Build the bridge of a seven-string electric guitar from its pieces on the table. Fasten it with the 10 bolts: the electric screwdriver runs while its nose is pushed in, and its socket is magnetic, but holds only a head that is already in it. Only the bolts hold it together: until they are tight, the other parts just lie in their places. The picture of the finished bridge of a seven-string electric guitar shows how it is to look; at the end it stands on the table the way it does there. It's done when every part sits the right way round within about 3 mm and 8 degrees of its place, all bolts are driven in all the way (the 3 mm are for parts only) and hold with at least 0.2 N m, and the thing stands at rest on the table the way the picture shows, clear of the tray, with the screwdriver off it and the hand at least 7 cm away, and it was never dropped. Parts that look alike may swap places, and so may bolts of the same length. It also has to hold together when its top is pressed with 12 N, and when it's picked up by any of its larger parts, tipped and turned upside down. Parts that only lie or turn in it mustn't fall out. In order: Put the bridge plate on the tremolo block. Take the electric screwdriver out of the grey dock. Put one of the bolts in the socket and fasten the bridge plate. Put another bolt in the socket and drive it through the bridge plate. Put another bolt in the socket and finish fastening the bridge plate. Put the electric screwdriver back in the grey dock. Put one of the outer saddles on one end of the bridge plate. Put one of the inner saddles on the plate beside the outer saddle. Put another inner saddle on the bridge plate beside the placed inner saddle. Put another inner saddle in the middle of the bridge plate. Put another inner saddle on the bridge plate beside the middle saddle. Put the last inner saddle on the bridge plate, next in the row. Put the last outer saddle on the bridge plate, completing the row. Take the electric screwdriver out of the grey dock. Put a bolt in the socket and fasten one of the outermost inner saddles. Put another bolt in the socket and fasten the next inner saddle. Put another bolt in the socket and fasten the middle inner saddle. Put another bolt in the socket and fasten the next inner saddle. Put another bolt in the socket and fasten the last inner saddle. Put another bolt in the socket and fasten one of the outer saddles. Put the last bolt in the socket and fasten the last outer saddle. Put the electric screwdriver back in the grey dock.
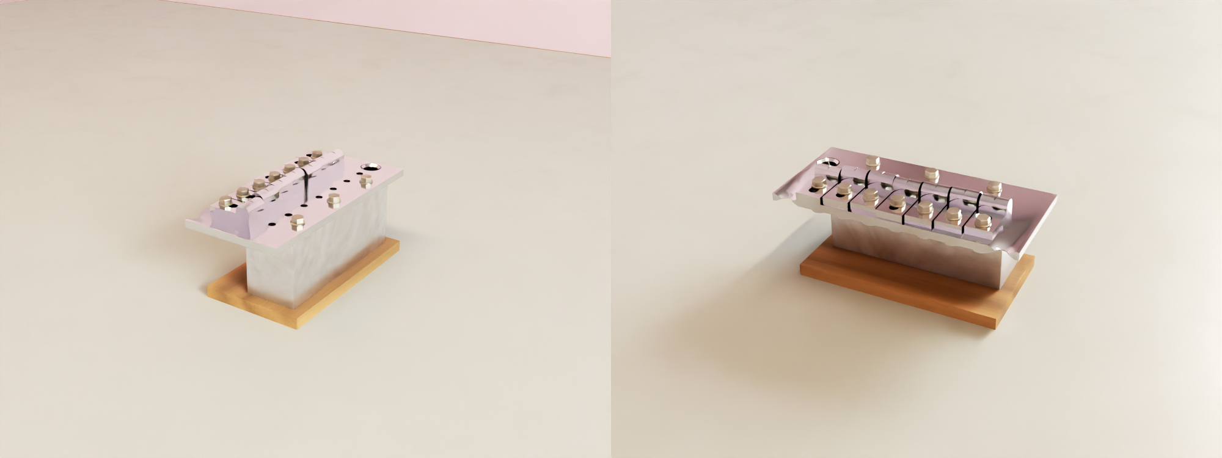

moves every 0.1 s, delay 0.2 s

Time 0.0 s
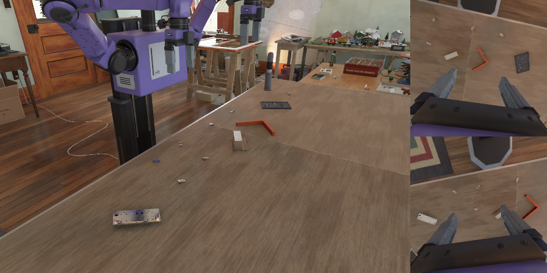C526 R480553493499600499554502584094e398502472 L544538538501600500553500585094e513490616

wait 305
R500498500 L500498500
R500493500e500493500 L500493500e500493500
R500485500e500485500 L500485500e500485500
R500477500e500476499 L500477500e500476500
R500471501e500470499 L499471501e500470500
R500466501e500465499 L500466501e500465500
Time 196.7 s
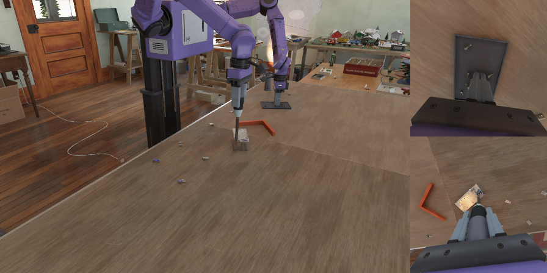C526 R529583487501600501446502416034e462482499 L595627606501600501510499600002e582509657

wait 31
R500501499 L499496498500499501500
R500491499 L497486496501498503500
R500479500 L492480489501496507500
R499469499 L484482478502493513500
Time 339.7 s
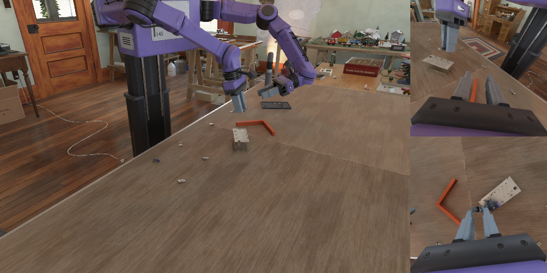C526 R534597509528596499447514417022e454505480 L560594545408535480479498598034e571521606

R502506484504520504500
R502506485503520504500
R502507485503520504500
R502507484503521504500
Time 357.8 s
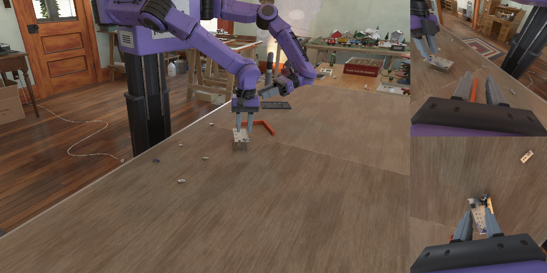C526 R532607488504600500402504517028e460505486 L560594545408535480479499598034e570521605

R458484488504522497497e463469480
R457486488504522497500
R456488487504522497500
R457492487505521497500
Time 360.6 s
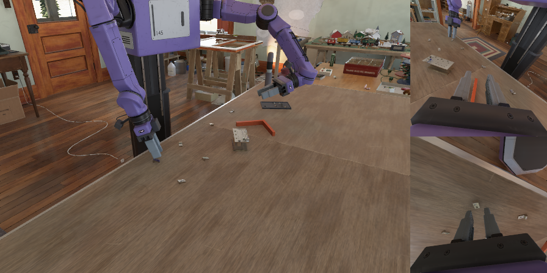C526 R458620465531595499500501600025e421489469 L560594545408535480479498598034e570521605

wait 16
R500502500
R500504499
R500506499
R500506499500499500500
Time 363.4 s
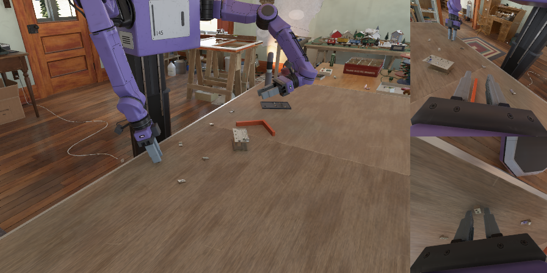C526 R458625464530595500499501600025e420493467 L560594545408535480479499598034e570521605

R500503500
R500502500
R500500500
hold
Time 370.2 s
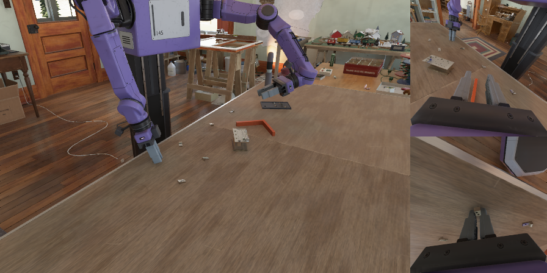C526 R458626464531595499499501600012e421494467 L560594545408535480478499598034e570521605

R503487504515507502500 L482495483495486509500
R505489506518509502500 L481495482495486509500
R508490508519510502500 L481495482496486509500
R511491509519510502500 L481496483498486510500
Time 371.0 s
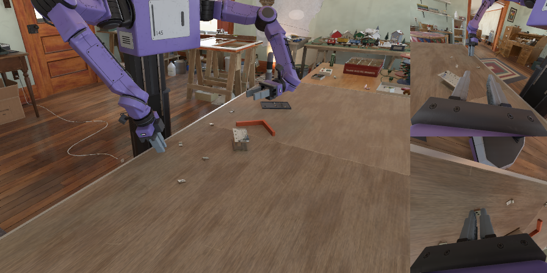C526 R463616468528591529519465592012e396503465 L546591532416511447446500584038e571524614

R513494511520510502500 L481495483505486509500
R513494511519510502500 L480496483506487509500
R513493511519510502500 L480497484507487508500
R513493511519510502500 L481498484509488508500
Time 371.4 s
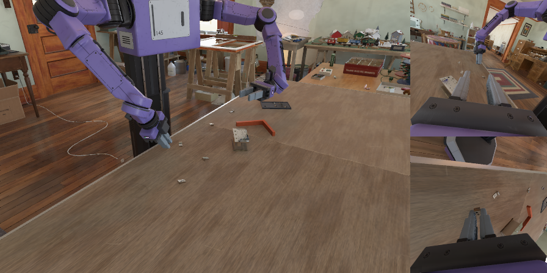C526 R467614472530583548531444577012e398509465 L538590526426505433433489573038e571525617

R513493511520510502500 L481499484510488507500
R514493510520510502500 L481499484511489507500
R514493510520510502500 L481500485512489506500
R515493510519510501500 L481499486513490506500
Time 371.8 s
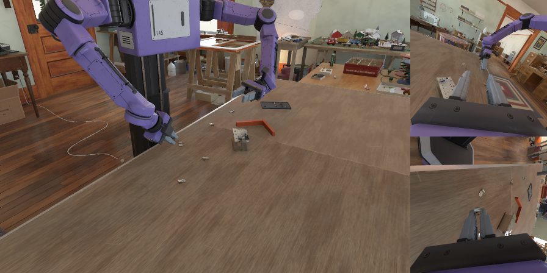C526 R472611475535570562541429557012e401514464 L531589520437506423424474560038e571525618

R514493510519510502500 L481500486514491506500
R514492509519510502500 L482500487514492505500
R514492509520510502500 L482501487515493504500
R514493509520510502500 L482501487515494504500
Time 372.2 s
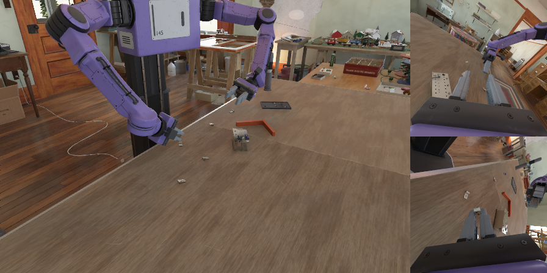C526 R477609479542554573549419532012e404519464 L524589515446515417420459545038e571525618

R515492508520511502500 L482502488516495504500
R515492508519511502500 L482502489516495503500
R515492507519510502500 L483502490515496503500
R515492507519510502500 L485501492514497502500
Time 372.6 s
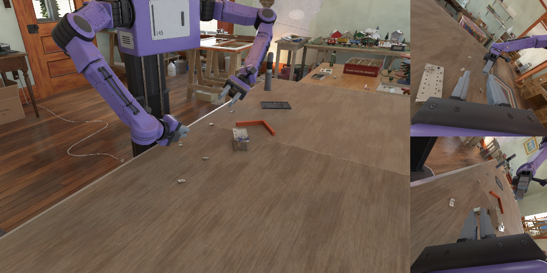C526 R483607481550537578554416504012e406525465 L517589510451528417420448530038e571526616

R515492506520510502500 L487500493512498502500
R515493506520510502500 L490500494510498501500e489538514
R515493506520510502500 L490501494511498501500e488536509
R514492507519510502500 L489502493513498501500
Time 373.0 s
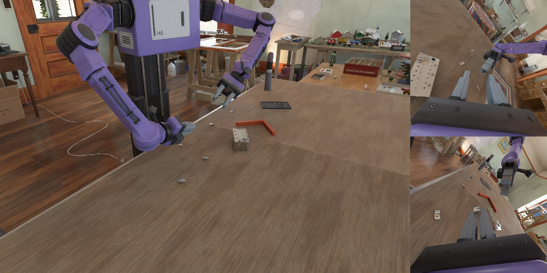C526 R487605484558521578556419481012e408529466 L512589507453539421421442518038e570531617

R514492507519511502500 L487502491515498502500
R513493506519511502500 L486503490517498502500
R513493505520510502500 L486505490517498501500
R514493505520510502500 L487508490516499501500
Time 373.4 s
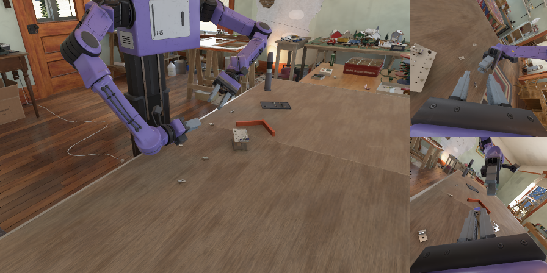C526 R492602486568504574554429455012e408534467 L507589504454550427422438507038e567541616

R514493505519510502500 L490510491511499501500e495503477
R514493505519510503500 L491509492
R510495503514508502500 L494506494502500500500
R505497502508504501500
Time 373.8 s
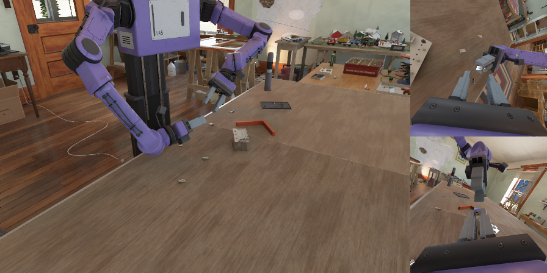C526 R498600488577488562548447430012e407540469 L502592499454563438423437493038e565541605

L499501499
hold
hold
hold
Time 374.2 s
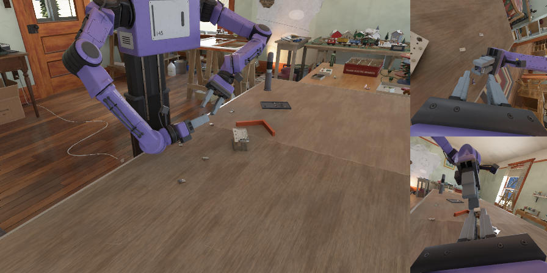C526 R500599489581483557545455423012e407541470 L501593498454564438423437493038e564542604

L500500500
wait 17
L499501499
L498502498
L497503497
L497503496
L498504497
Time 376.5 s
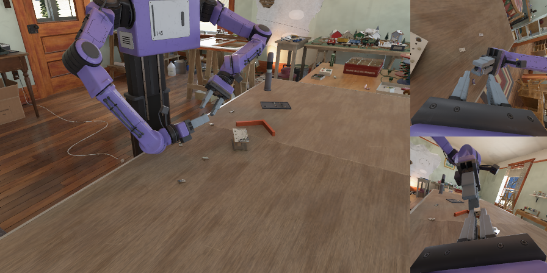C526 R500599489581483557545455423012e407541470 L501594498454564438423437493038e564542603

L498504497
L497504497500500499500
L497503496
L497504496
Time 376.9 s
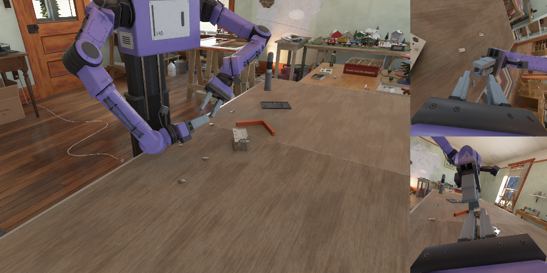C526 R500599489581483557545455423012e407541470 L500595496454564439423437493038e563543602

L498504496
L497504497
L497503497500499500500
L498502498
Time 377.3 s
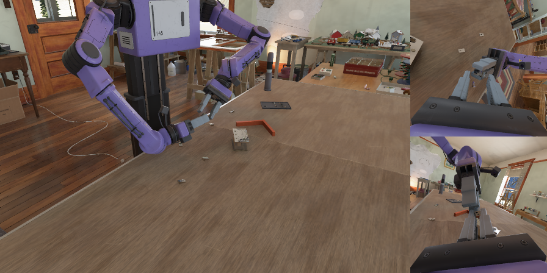C526 R500599489581483557545455423012e407541470 L499597495454564439422438493038e562544600

L499501498
hold
hold
L500500500500500500462
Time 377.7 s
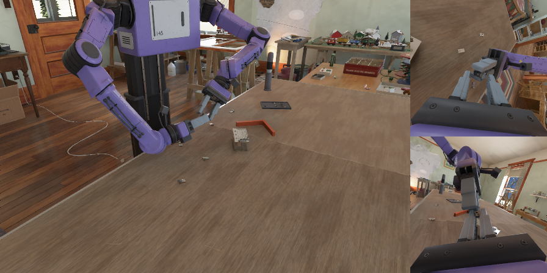C526 R500599489581483557545455423012e407541470 L498597494455564438422438492038e562544599

hold
hold
hold
hold
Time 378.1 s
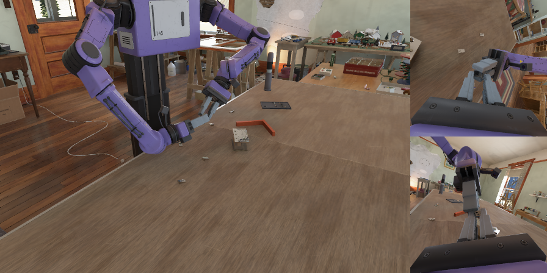C526 R499599489581483557545455423012e407541470 L498597494455564438422438492023e562544599

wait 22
R500500500500500500514
R500500500500500500512
hold
hold
hold
hold
R498501499
R490502494499498500500
R482502491498495500500 L502498502
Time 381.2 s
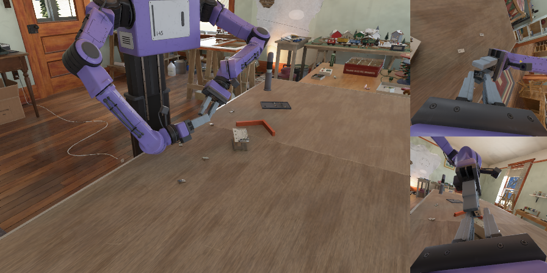C526 R500599489581483557545455423024e407541470 L498597494455564438422438492023e562544599

R480498492495489499500 L505493507501501498500
R482493497493484498513 L511490511503502496500
R487488501492481497500 L519494510508504492500
R490485505491480497500 L526500505511506489500
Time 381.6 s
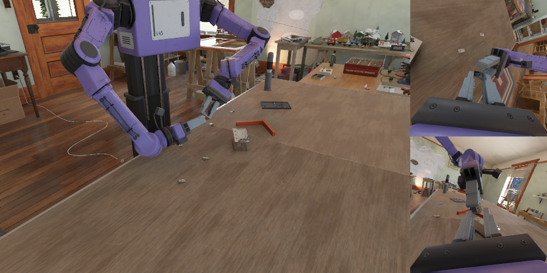C526 R494599486575485564551452429024e407539469 L499596495455565439421439492023e563542600

R492483506491479497500 L529506501514507487500
R492483506490480497500 L530509497514507486500
R493483506490480497500 L530511496514507486500
R493483506489480496500 L531511495514507486500
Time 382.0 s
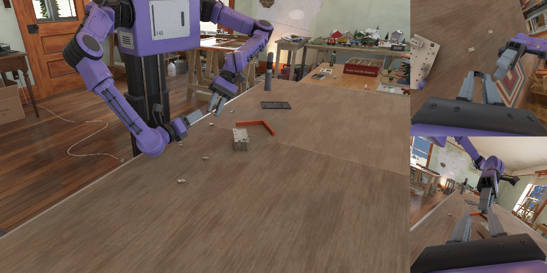C526 R490594487557490582564443449037e411534467 L508596497461578452413451491023e565533595

R493483506489481496500 L531511495514507486500
R493483506488481496500 L531511495514506486500
R493483506488482496500 L530511495514506486500
R493482505488482496500 L530511496514507485500
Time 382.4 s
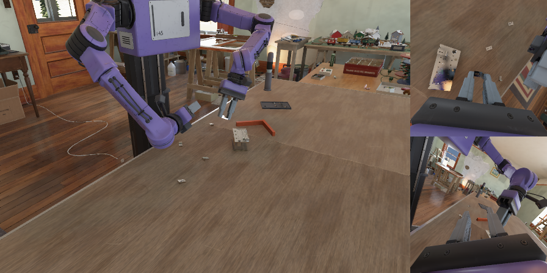C526 R488587489535500594571434474037e415527466 L519600495472591470406468492023e562527585

R492483505487482496500 L530511496514507485500
R492484506487482496500 L529512495513507486500
R491488508486483495500 L525516496512506487500
R490494509486484495500e502483499 L519520498510505488500
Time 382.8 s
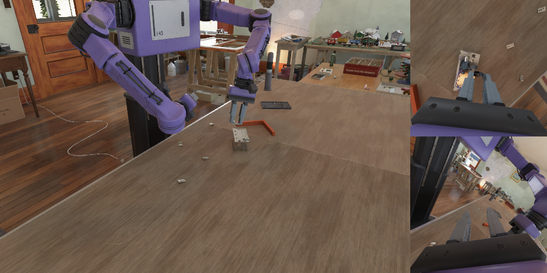C526 R486581491516512598570429497037e417521465 L529604493485598486401484495023e558523577

R490503509486484494500 L510520499507503492500
R491512508486484494500 L504517500503502496500
R493518506485485494500 L501510500
R494522504485486494500 L501504500
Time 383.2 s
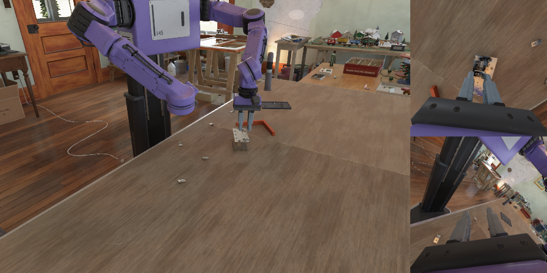C526 R483579494496531595562426527037e419514465 L536611492499600501400499501023e549525567

R495522503484486494500
R495523502484486493500
R495523500483487493500
R496523499483487493500
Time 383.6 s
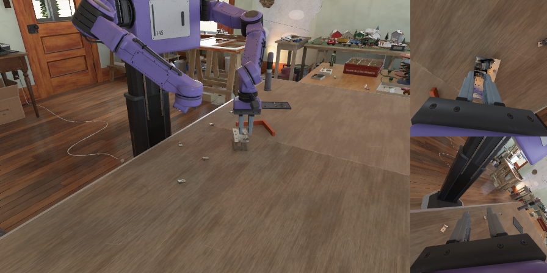C526 R481586496484547587551429548037e422512465 L536613492500600501400500501023e548525567

R497522500483488492500e501495500
R497522500483488492500 Le501502501
R497522500483489491500
R497522499483489491500
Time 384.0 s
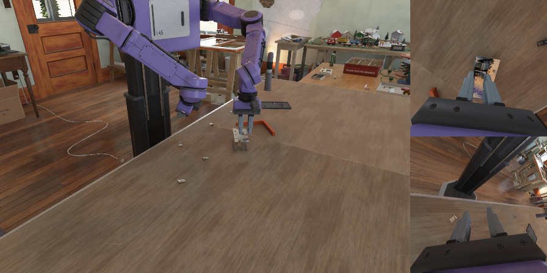C526 R480595497475568569533439572037e424510465 L536613492500600501400499501023e548525567

R498520499483490491500
R499521499482490491500
R499521499482491490500
R499521498482491490500
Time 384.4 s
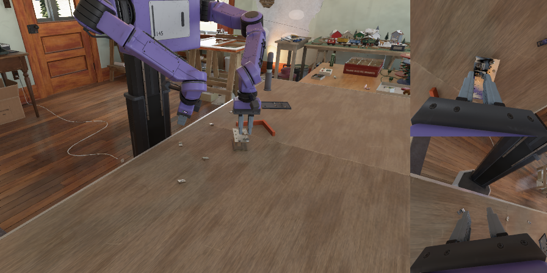C526 R479602497476583549516453587037e424508466 L536613492500600501400500501023e549526568

R500520497482492489500
R500520497482492489500
R501519498482492489500
R501518498483492489500e509495503
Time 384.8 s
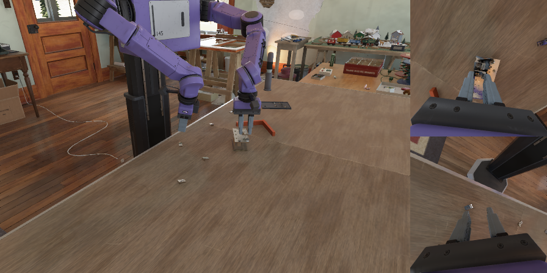C526 R478610496483595527501473596037e425505466 L536613492500600501400500501023e549526568

R502517498484493489500
R502517498486494490500
R502517499490496493500
R501516500495498496500
